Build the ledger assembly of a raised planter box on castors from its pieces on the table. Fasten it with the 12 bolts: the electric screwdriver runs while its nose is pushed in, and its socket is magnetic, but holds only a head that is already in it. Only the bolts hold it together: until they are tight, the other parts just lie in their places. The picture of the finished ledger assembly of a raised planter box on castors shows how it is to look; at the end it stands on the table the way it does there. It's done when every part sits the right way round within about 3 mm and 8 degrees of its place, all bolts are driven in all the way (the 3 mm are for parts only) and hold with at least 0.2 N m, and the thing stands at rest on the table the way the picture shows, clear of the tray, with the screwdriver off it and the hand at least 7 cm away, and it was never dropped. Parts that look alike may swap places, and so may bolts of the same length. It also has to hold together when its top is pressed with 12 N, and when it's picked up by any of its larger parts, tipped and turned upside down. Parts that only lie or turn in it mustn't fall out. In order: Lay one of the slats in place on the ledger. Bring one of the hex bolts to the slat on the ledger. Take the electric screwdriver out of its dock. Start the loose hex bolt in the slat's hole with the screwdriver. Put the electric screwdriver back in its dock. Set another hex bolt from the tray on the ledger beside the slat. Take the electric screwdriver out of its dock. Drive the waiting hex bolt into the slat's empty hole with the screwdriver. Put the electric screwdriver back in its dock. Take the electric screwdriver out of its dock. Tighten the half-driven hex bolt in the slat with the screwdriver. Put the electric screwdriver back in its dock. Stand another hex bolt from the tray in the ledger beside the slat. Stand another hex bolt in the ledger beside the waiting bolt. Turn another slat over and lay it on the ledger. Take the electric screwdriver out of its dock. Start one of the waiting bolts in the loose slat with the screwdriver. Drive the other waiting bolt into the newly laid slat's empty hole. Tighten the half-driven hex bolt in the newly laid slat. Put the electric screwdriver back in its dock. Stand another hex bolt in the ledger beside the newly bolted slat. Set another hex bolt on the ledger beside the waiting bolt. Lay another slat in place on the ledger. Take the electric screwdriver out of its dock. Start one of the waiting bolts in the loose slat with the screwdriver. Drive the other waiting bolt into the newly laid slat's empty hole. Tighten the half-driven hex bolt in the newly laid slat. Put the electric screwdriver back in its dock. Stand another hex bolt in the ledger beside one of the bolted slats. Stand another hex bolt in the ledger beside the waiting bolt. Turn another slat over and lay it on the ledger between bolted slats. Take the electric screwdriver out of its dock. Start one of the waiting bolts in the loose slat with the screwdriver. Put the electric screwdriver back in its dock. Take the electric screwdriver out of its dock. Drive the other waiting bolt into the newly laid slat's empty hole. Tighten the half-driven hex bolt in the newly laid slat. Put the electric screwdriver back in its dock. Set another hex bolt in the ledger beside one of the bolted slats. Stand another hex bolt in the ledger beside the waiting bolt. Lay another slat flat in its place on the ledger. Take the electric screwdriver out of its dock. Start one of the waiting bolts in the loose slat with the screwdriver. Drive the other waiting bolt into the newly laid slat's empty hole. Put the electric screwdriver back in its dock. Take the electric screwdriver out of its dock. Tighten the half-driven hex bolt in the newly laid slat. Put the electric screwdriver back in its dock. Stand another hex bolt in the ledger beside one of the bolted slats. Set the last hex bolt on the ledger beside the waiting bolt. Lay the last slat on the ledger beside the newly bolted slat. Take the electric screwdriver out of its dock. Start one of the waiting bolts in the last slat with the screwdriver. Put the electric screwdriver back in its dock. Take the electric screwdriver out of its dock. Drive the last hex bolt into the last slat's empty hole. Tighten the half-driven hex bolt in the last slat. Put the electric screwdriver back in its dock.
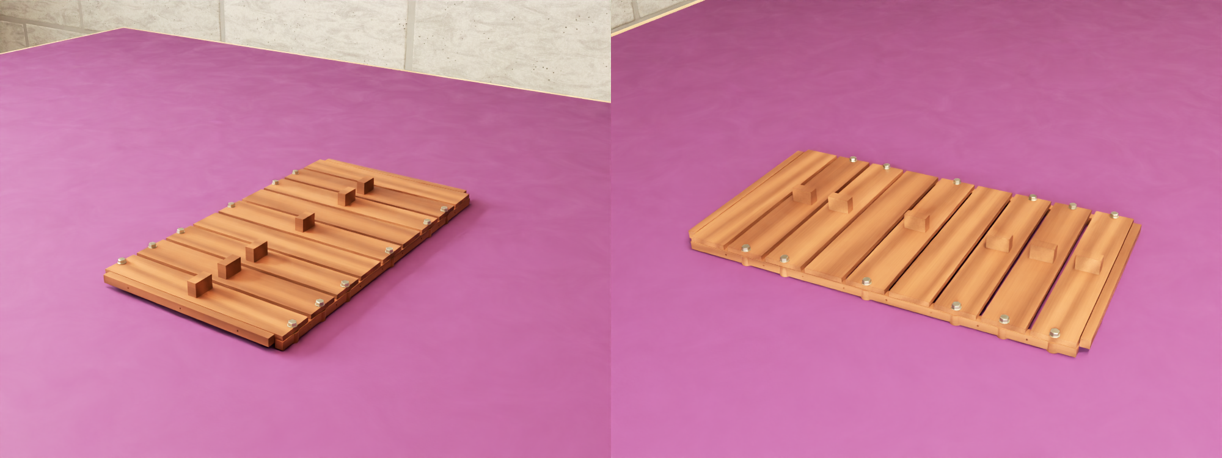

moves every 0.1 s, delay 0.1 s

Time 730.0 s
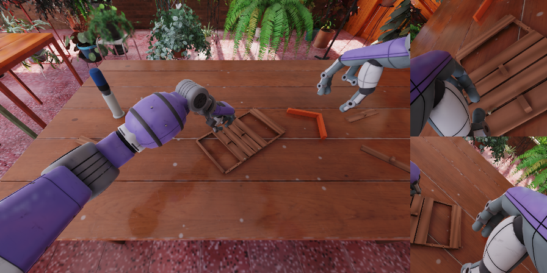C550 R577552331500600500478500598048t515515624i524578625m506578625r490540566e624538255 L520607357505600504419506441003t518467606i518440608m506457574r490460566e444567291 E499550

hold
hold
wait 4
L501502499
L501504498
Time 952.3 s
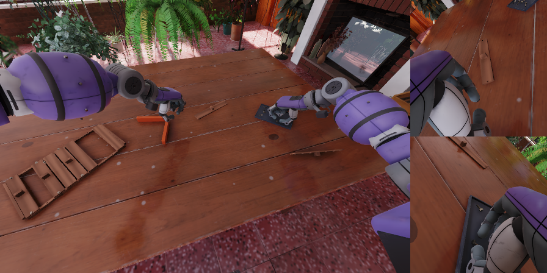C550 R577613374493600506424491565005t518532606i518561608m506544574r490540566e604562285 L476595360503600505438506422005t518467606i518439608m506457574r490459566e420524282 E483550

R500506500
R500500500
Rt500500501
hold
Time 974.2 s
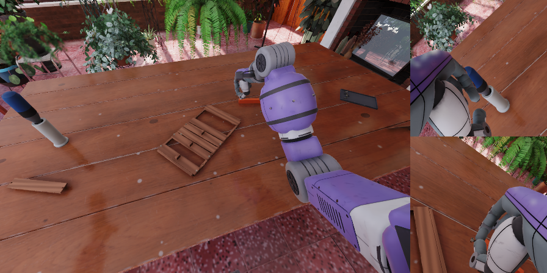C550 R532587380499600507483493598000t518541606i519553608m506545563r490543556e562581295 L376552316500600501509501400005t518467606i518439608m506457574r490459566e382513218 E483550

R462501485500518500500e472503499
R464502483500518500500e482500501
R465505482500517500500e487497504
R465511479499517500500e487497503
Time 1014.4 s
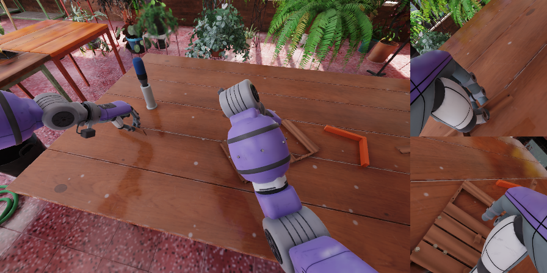C550 R547597341506600502592494540072t515488623i515606624m507544574r490541566e546584267 L439601353512598517445521419000t516460623i524444625m506447625r490457555e383527270 E513550

hold
hold
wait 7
Li498506498
hold
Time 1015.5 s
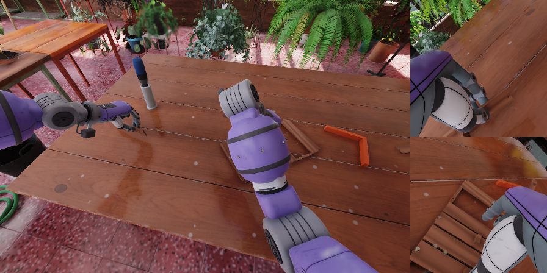C550 R547597341506600502592494540072t515488623i515606624m507544574r490541566e546584267 L439601353512598517445521419000t516460623i524445625m506447625r490457555e383527270 E513550

hold
hold
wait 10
L500498500i499505498
L500489500
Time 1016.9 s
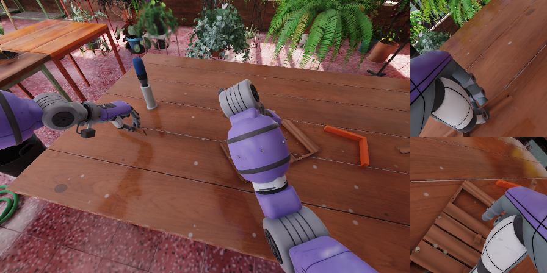C550 R547597341506600502592494540072t515488623i515606624m507544574r490541566e546584267 L439601353512598517445521419000t516460623i523444625m506447625r490457555e383527270 E513550

L502480500500499499500
L510481501496495497500
L518485502491491494500
L524488504489489492500
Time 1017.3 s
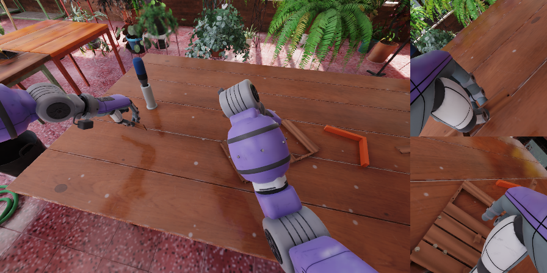C550 R547597341506600502592494540072t515488623i515606624m507544574r490541566e546584267 L442594353514598514450519416000t516460623i523444625m506447625r490457555e382526269 E513550

R500500500500499500500t500503501i500498501 L526490503489488492500t499489496e508494517
R502499500501496499500t500504501i500496501e508501498 L526491502489488492500
R505499501502492499500t500514503i500487503m500500498r500500498e518503498 L525491501489488491500e509495516
R508499503502487498500t500530504i500471504m500500497r500500497e528504497 L526492501489488491500
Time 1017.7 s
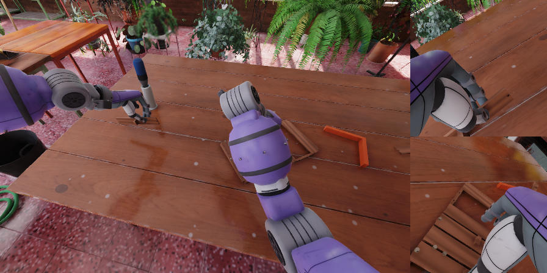C550 R548597341507600503590493543066t515491624i515601625m507544574r490541566e547585266 L453590354525597501467510406000t516460623i523444625m506447625r490457555e386525275 E513550

R510496504502483498500t501533502i501470501m500500497e532501495 L527491502489488491500
R510497504502482498500t501534498i502470497m500500497r500500497 L525493502488488491500
R510497505503481498500t501524497i502481496m500500497 L525491502488488491500
R510497505503481498500t500508498i500496497m500500499r500500499 L524491502489488492500
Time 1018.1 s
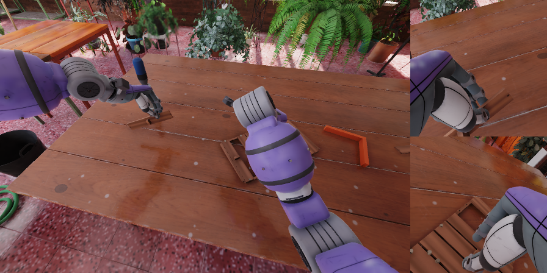C550 R551596342508599507579489561014t516525627i516565628m507544570r490541563e559586264 L463587354537593492483498401000t516460623i523444625m506447625r490457555e390523282 E513550

R511497504503481498500t499502499i499501499m500500503r500500503 L525491503489488492500
R511497504503481498500t499492499i498509500m500500505r500500504e528501488 L525492502489488491500
R512496505503481498500t499497500i499504500m500500502r500500504 L524493502489488491500
R511496505503481498500t500492500i499508500m500500502 L523493501489489491500
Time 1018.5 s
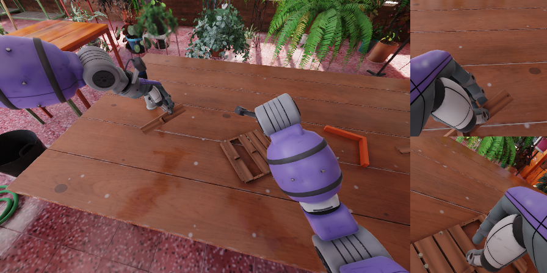C550 R556595345509599514558483580003t516534624i516560625m507543572r490540564e569587259 L474582355551585485500482402000t516460623i523444625m506447625r490457555e395522289 E513550

R511496504503482498500t500497500i499503500 L524493500489489492500e512495513
R508491503503483498500 L524493500488488492500
R503483502503485499500 L524493501488487491500
R495470501503489501500 L524493500489488491500
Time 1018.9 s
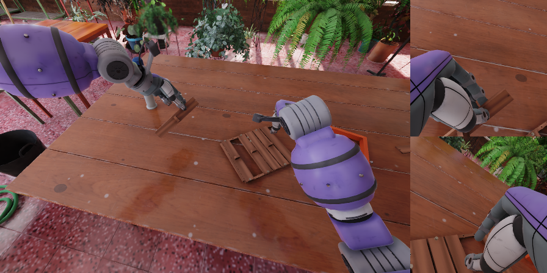C550 R560591347508597521531478592011t515528624i515566625m507543574r490541566e579585255 L486578355565573481515463408000t516460623i523444625m506447625r490457555e400520294 E513550

R488462499502493503500 L525492500489488491500
R481460497501494505500 L525491500489488491500
R475466496501493506500e495489516 L525492500489488492500
R468473494502490507500 L526492500489488492500
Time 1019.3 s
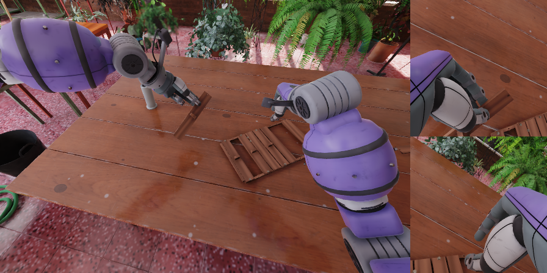C550 R555577346501597524522476594011t515528624i515566625m507543574r490541566e580581260 L496575355576562482523448418000t516460623i522444625m506447625r490457555e405520299 E513550

R463477493502489507500 L526492500489488491500
R464474493502490507500 L524493499489488491500e514498509
R467470495502491507500e488492517 L524492500489488491500
R474473496502492506500e496490518 L526492500489488491500e515498510
